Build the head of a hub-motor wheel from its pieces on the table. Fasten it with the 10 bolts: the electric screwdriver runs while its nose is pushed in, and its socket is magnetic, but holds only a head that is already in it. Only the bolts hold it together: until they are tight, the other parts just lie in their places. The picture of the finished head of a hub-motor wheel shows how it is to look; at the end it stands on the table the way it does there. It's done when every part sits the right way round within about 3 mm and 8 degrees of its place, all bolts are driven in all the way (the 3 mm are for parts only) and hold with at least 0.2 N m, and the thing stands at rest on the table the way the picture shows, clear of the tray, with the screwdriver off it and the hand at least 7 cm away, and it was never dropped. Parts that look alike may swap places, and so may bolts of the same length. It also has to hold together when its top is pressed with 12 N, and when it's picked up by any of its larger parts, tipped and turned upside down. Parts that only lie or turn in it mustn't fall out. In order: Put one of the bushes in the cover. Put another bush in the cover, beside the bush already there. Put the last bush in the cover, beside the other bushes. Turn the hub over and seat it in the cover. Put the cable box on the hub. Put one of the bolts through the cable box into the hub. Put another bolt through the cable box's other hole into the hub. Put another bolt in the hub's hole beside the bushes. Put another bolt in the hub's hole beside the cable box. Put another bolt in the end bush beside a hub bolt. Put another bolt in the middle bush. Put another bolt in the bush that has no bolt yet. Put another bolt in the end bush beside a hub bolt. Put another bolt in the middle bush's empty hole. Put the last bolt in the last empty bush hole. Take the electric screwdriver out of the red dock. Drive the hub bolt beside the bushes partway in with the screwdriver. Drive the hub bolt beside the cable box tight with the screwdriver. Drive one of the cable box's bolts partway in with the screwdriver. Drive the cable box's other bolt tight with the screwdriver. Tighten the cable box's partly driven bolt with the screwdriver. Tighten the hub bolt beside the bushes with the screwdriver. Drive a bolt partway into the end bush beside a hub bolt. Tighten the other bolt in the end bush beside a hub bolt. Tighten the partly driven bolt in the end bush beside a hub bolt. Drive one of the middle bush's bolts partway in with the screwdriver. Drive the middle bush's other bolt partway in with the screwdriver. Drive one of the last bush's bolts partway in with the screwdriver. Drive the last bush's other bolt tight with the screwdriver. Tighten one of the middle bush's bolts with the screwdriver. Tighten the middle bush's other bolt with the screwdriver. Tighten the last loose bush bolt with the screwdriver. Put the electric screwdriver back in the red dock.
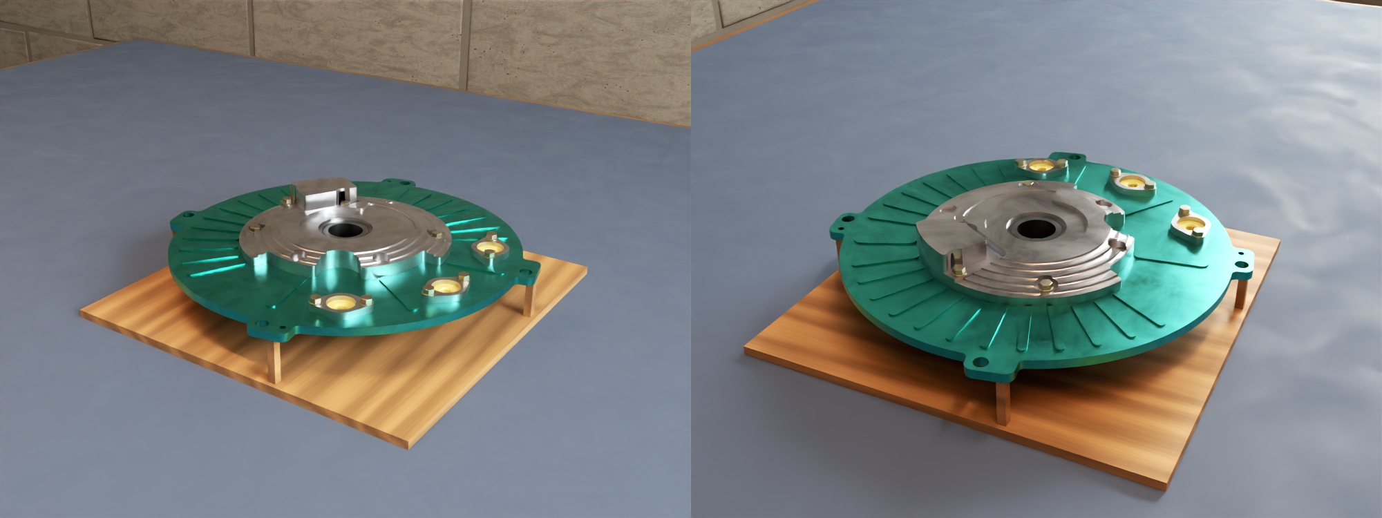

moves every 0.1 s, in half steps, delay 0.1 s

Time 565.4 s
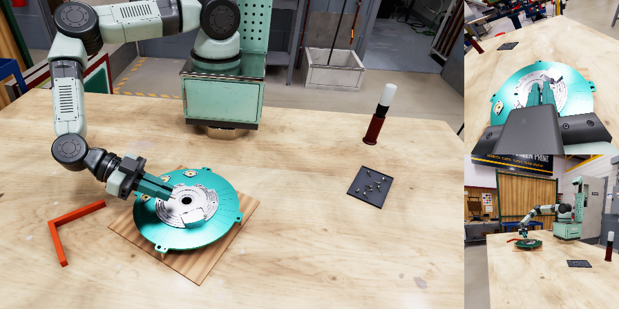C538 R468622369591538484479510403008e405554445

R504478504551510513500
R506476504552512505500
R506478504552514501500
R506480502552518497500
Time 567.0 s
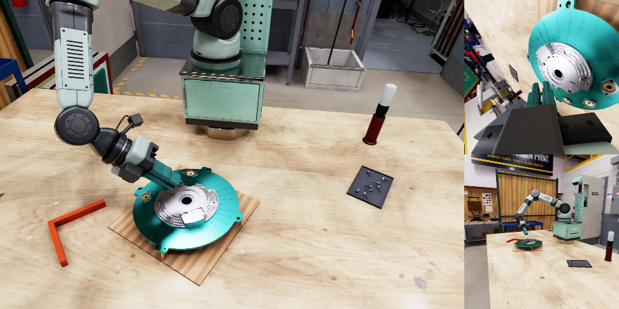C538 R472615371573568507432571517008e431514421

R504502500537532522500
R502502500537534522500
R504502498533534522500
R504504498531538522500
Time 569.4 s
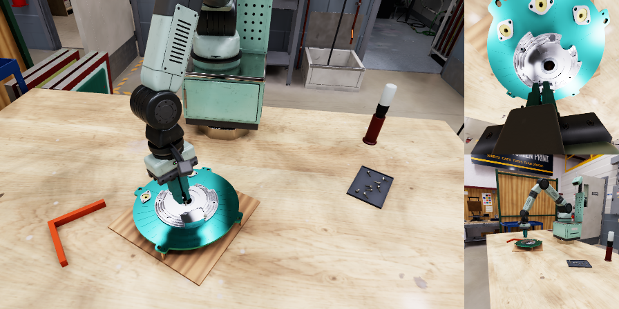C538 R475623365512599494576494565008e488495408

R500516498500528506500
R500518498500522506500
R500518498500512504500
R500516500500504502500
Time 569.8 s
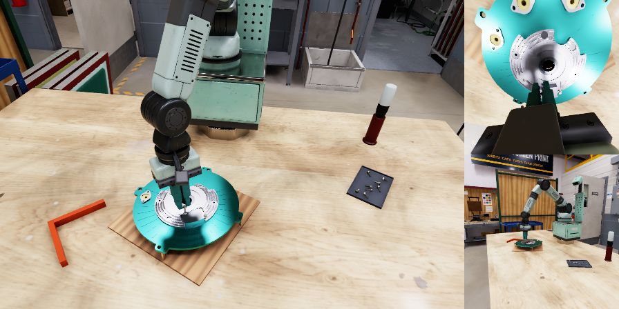C538 R475627364506600493587498549008e494498406

R500512500
hold
hold
hold
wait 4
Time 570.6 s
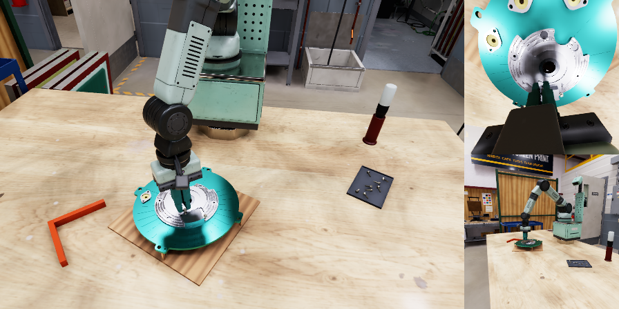C538 R475629364506600493588499548008e494500404

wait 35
R500502500
R502504502
R502506502
R500506500
R498504500
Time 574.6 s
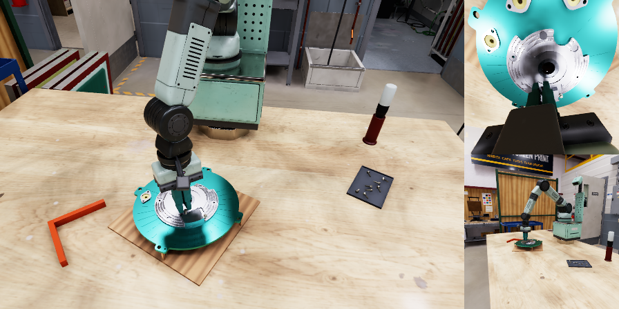C538 R475629364506600493588499548008e494500404

R498504500
R500504500
R502504500
R502500500
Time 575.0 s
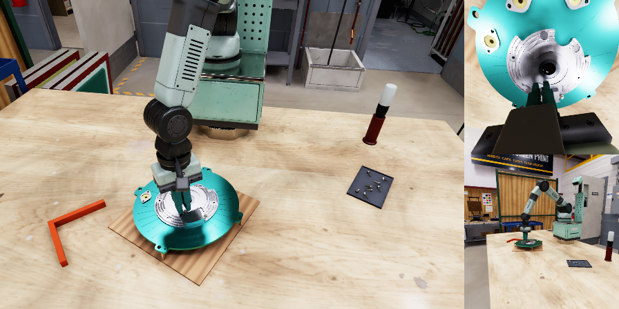C538 R475630364506600492588499548008e494501404

hold
hold
hold
hold
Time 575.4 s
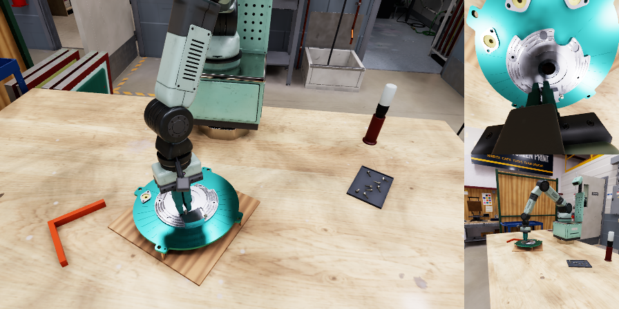C538 R475630364506600493588499548008e494501404

hold
hold
hold
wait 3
R500502500
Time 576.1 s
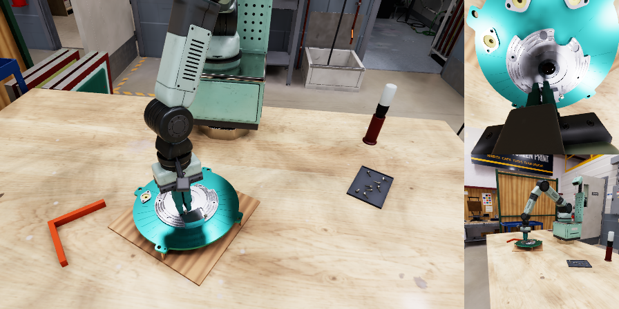C538 R475630364506600493588499548008e494501404

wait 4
R502504500
hold
R500502502
hold
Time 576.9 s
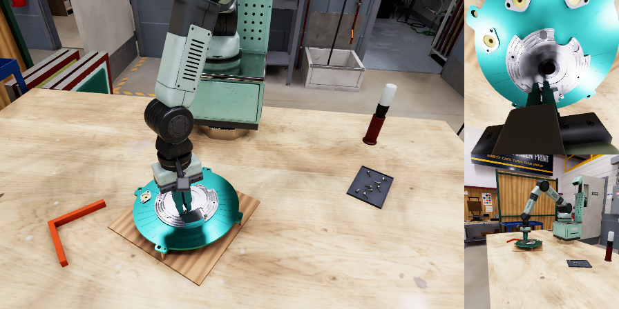C538 R475630364506600492588499548008e494501404

R498502502
hold
R498502500
hold
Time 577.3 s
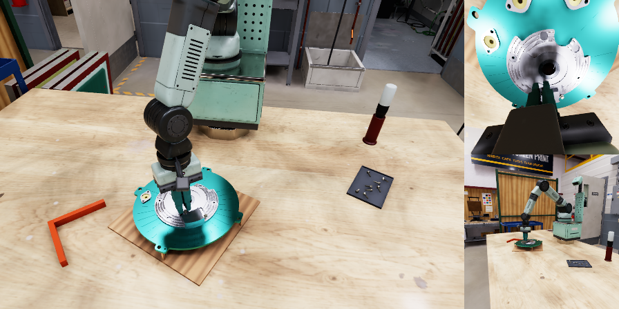C538 R475630364506600492588499548008e493501404

R500502498
hold
hold
R502502498
hold
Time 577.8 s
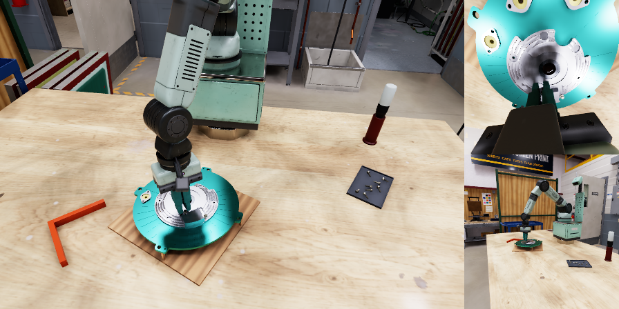C538 R475630364506600493588498548008e494501404

hold
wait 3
R500502500
hold
hold
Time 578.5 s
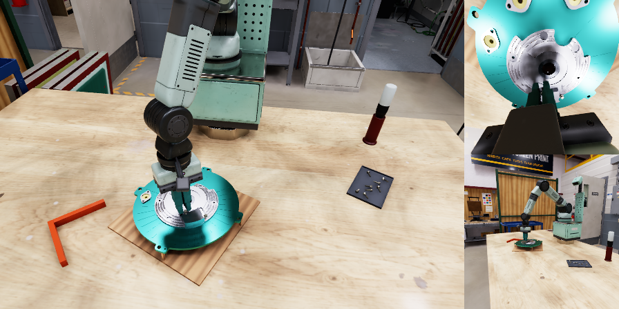C538 R475630364506600493588499548008e494501404

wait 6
R500502498
R500500496
hold
R502502498
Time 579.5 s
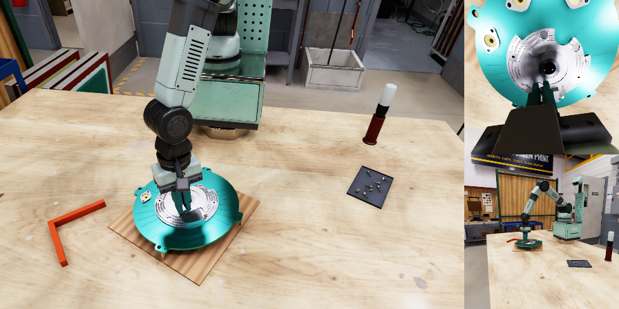C538 R475630364506600493588498548008e494501404

R502502500
R502502502
R502502504
R500502504
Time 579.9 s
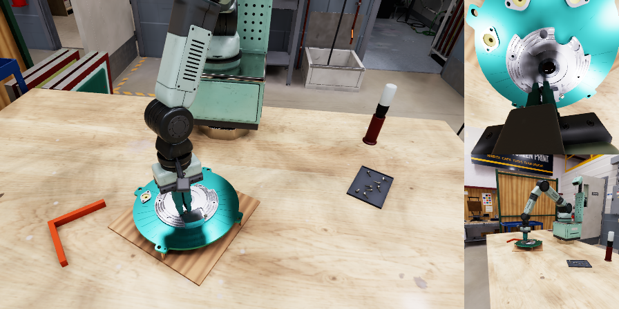C538 R476630364506600492588499548008e494501404

R498502504
hold
R496502502
R496502500
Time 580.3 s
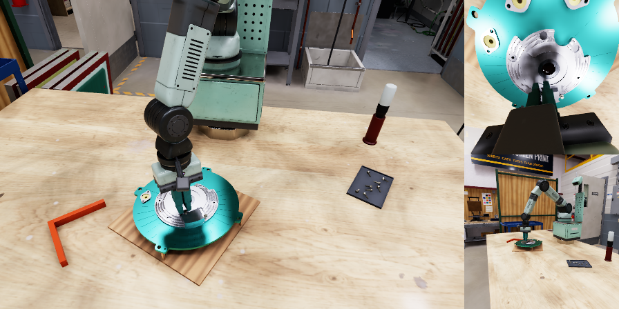C538 R475630364506600492588499548008e493501404

R498502498
R500502496
hold
R502502496
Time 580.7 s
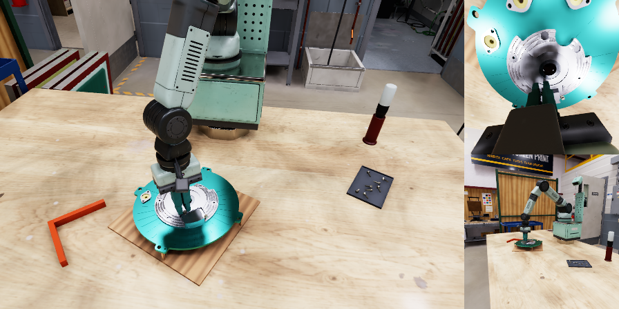C538 R475630364506600493588498548008e493501404

hold
R502502498
R502502502
hold
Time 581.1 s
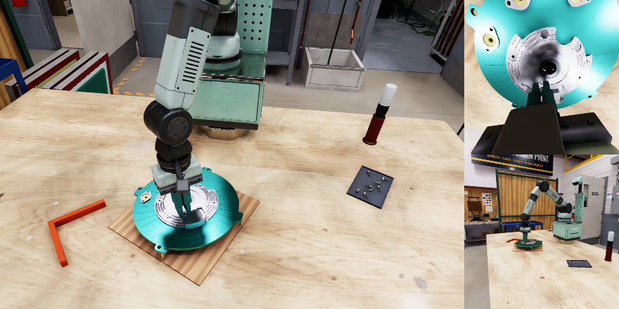C538 R475631364506600493588499548008e494501403

hold
R500502502
hold
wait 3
Re508504498
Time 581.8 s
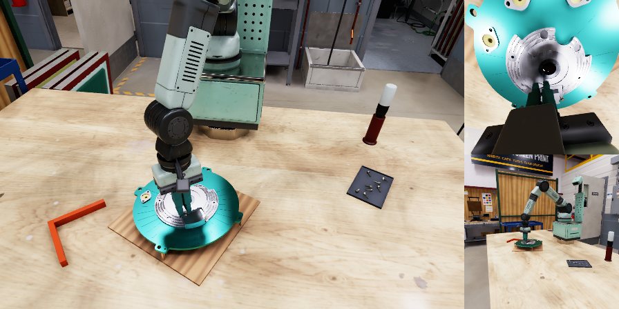C538 R475631364506600492588499548008e493501404

hold
hold
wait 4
R500500500500500500515
R500500500500500500504
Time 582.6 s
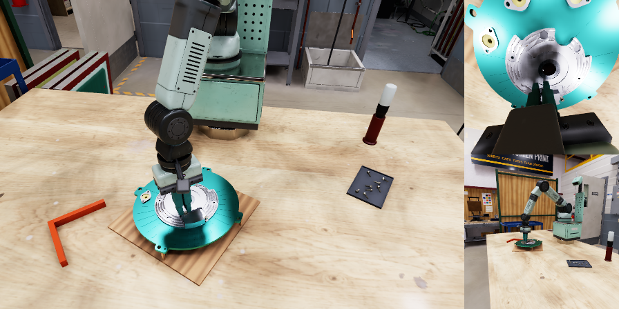C538 R475631364506600493588499548008e494502403

hold
hold
hold
hold
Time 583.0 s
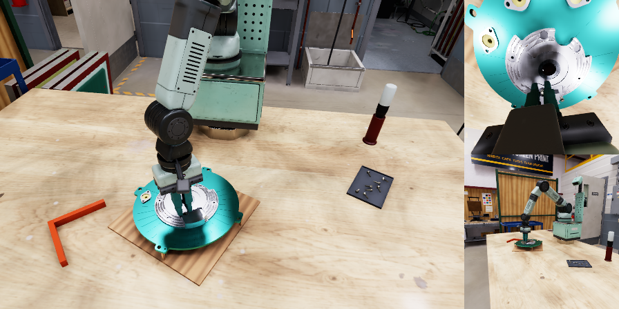C538 R475631364506600493588499548012e494502403

hold
hold
hold
hold
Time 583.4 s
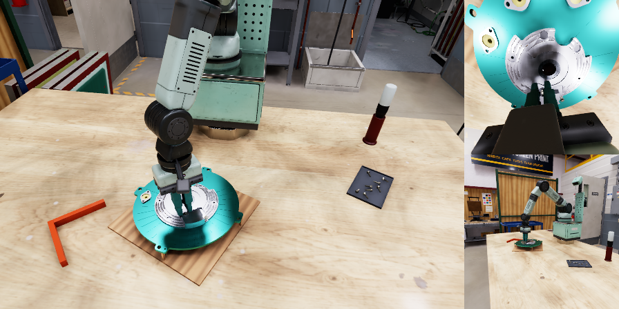C538 R475631364506600493588499548012e494502403

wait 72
R500494500
R502482500
R512472503500492500528
R535470514504476502500
R555472521506462504500
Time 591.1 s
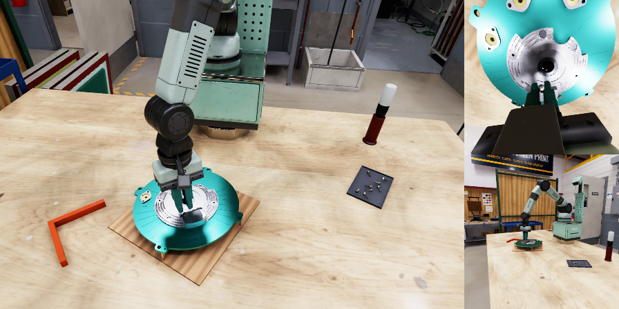C538 R477627364506600493587499550012e496499405

R568478524506452506500
R570482526506448506500
R572486526506446508500
R574486526504446508500
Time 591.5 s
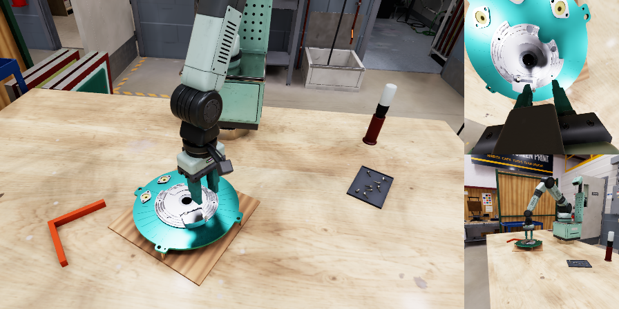C538 R490622369504600499566499575040e506494410

R570488528504448508500
R570488526504448508500
R572488524502446508500
R572492524502446508500
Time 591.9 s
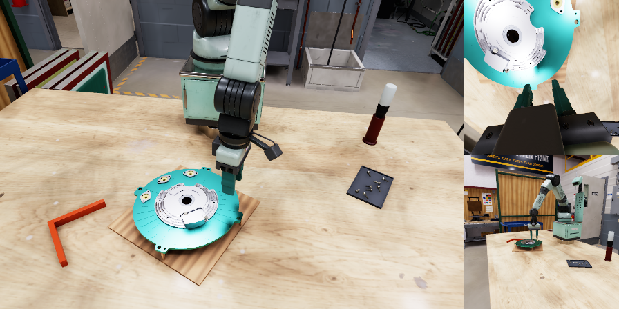C538 R505619375497600502530499595040e518492416

R570496524500448508500
R569498522498448508500
R573500522499446510500
R573500520499448510500
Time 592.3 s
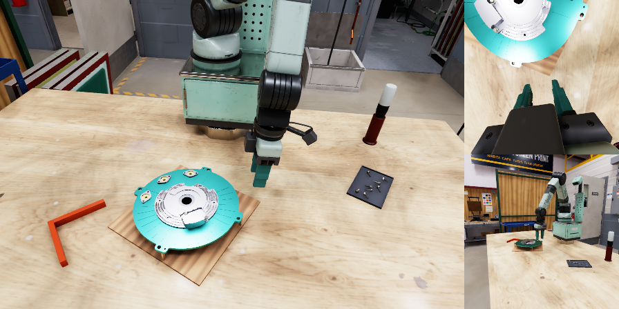C538 R521618380490600500490499599040e529490424

R575500522498446508500
R573498522496448506500
R573500522494448506500
R575500522494446506500
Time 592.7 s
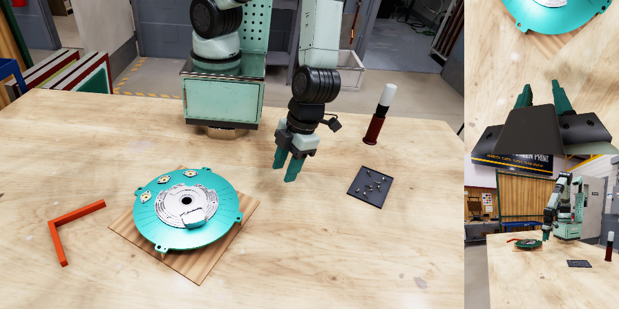C538 R537618384485599493452499588040e539491432

R573500522494446506500
R575498522494446506500
R575498522492448504500
R575498522492448504500
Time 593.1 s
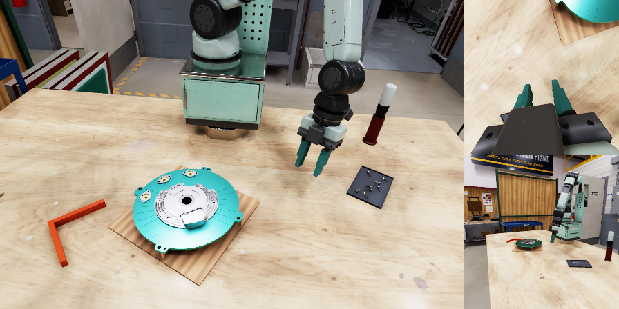C538 R553618389485597483421499561040e548492441

R577498521492446502500
R577500521492448502500
R578504523490448501500
R578508523490448501500
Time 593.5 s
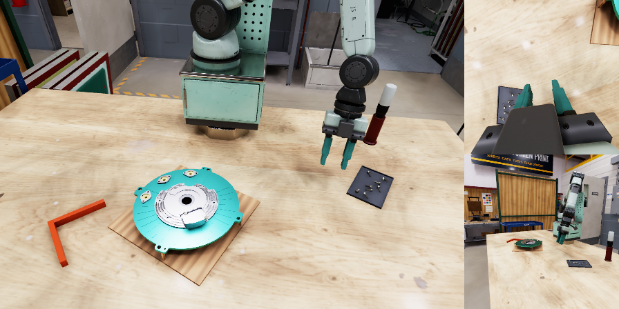C538 R570618393492596472403499525040e554493449

R578514523492448500500
R582518523492446498500
R579522521492446496500
R579526521492446496500
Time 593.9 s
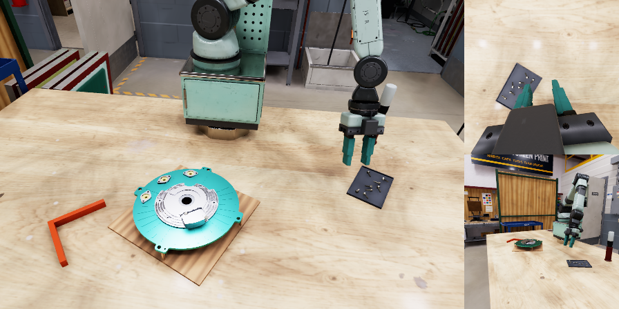C538 R587621398504594465401499485040e559497455

R580528523492446496500
R576528524492450496500
R570528526494454494500
R561524522496460494500
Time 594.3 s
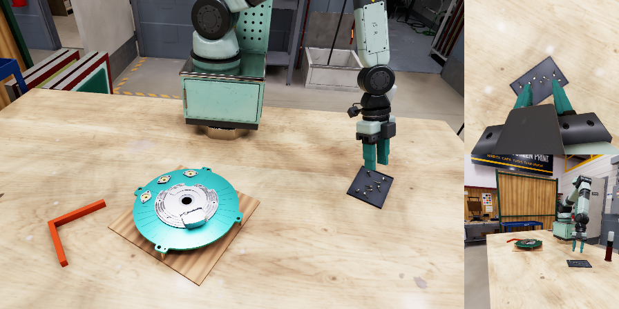C538 R605627403521591465415499447040e564503456

R555522519496464494500
R545522515496470496500
R535526512498478496500
R520526507498486498500
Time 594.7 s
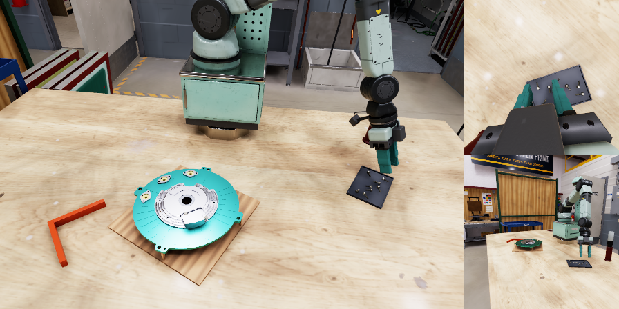C538 R617632407533589469432499426040e567509454

R508522504
R500516500
R498508498
hold
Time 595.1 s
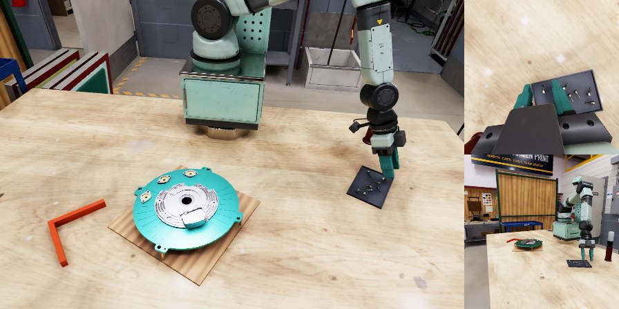C538 R619637408536589471437499422040e569513454

hold
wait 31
R500502500500498496473
R500504502495498490500
R500506502489500487500
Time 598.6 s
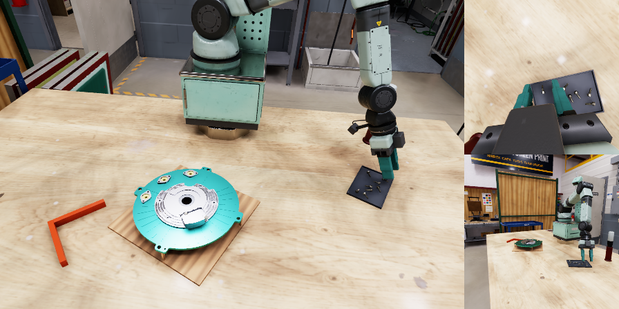C538 R619637408538588470438500422040e569514454

R502506500487500485500
R500506500487500483500e526534563
R500506500487500483500
R502506502487500485500
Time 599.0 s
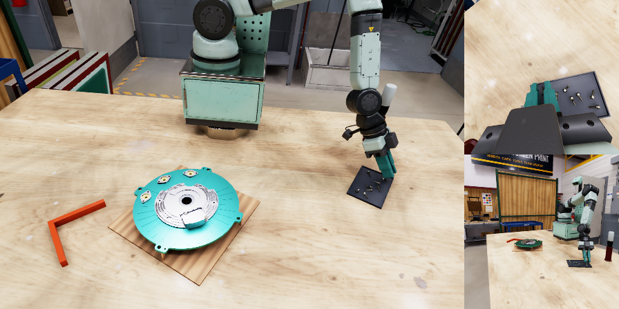C538 R619639408547580463438500422013e575519465

R500506500487500485500
R500504500487500483500
R498506500487500483500
R500506500489500485500
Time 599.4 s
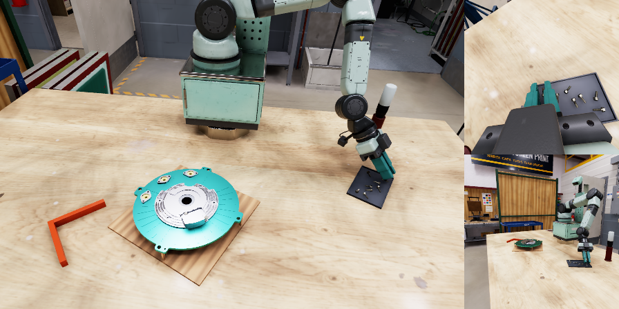C538 R619640408557569456438500422013e579528475

R500506498489500485500e510546531
R498506500489498487500
R498506500494500492500
R500506500
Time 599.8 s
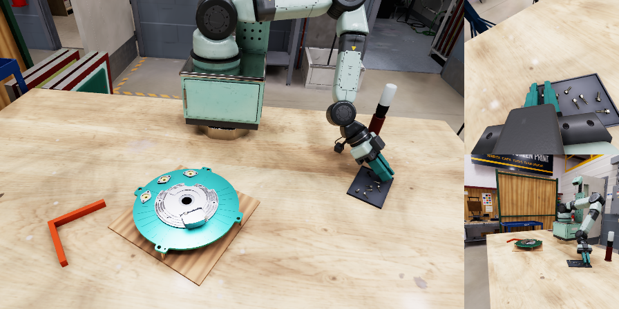C538 R619641408563560451439500421013e581537481

R500508500
R500506500
R500506502
hold
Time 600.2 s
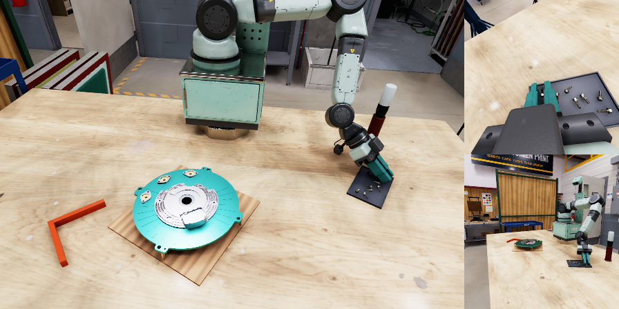C538 R619642408563559450438501421013e581539482

R502504502
R500500500
hold
hold
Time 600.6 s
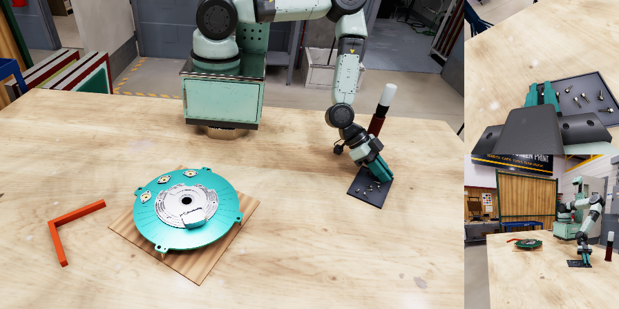C538 R619643408563559450438500421013e581539482

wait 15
R502500500500500500487
hold
hold
hold
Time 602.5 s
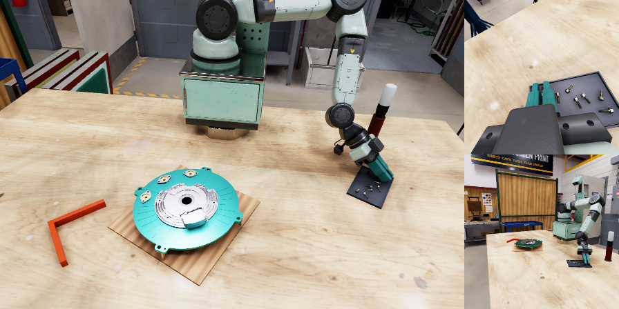C538 R620643408563559450438501421008e581539482

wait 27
R498492500
R498480500
R484466495502506502500
R461454488506514508500
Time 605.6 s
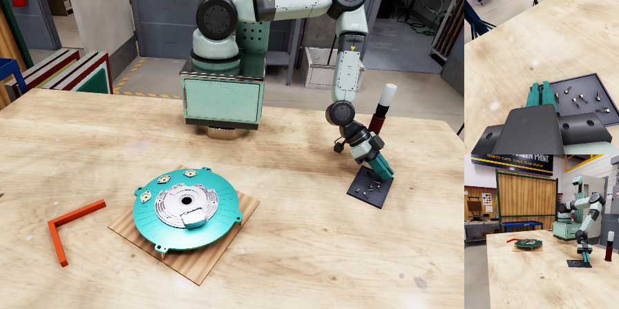C538 R619640408563560450438501422008e581537482

R437446482509524512500
R419442479513530513500e473412492
R410438475515534513500
R408438475517536513500
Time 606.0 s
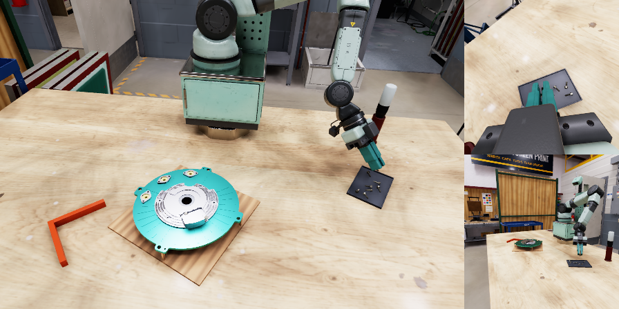C538 R604628404548568445424501435008e577521480

R409440479517536513500
R407440480519536513500
R404450478521536511500
R398458474523540509500
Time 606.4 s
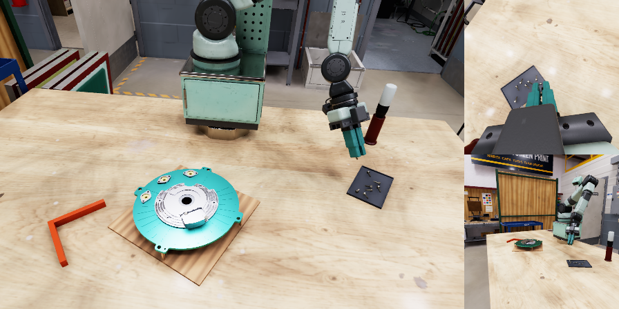C538 R584615400527579445410501457008e566500475

R399474478523540509500
R399486480524540507500
R397496482526542504500
R393502480526544502500
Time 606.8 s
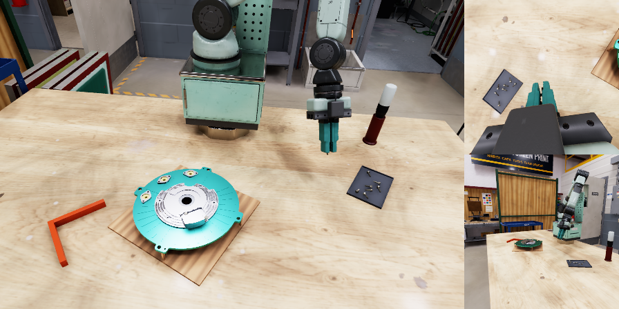C538 R562610396508589455401501486008e552486463

R389506479526544500500
R393504480526542498500
R393500482526542496500
R395498482526542494500
